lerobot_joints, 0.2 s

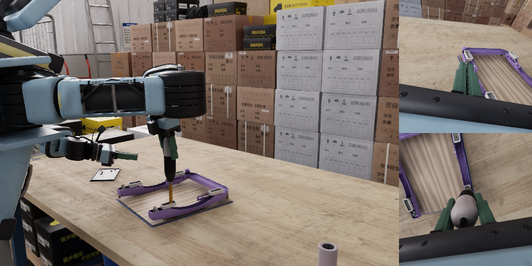R joints 116 53 -94 122 79 -86 79, 457 -228 208, 20 -3 -98, -16 -99 0, 35. L joints 71 43 -87 116 -30 -44 -89, 528 76 124, 84 -49 -23, -50 -87 0, 2. Torso joints 439. Base. Camera -234 -1089 514, 67 71 -22, 72 -69 -2
{"right_j1.pos": 115.5, "right_j2.pos": 52.5, "right_j3.pos": -93.7, "right_j4.pos": 122.1, "right_j5.pos": 78.9, "right_j6.pos": -85.7, "right_j7.pos": 79.1, "right_grip.pos": 32, "left_j1.pos": 71.2, "left_j2.pos": 43.4, "left_j3.pos": -87.0, "left_j4.pos": 115.5, "left_j5.pos": -29.9, "left_j6.pos": -44.2, "left_j7.pos": -89.4, "left_grip.pos": 1, "t1.pos": 439.3, "forward.pos": 0.0, "left.pos": 0.0, "turn_left.pos": 0.0}

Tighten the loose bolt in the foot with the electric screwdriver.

{"right_j1.pos": 115.7, "right_j2.pos": 52.7, "right_j3.pos": -93.4, "right_j4.pos": 122.1, "right_j5.pos": 79.2, "right_j6.pos": -85.8, "right_j7.pos": 78.9, "right_grip.pos": 0, "left_j1.pos": 71.2, "left_j2.pos": 43.4, "left_j3.pos": -87.0, "left_j4.pos": 115.5, "left_j5.pos": -29.9, "left_j6.pos": -44.2, "left_j7.pos": -89.4, "left_grip.pos": 0, "t1.pos": 439.1, "forward.pos": -0.1, "left.pos": 0.0, "turn_left.pos": 0.0}
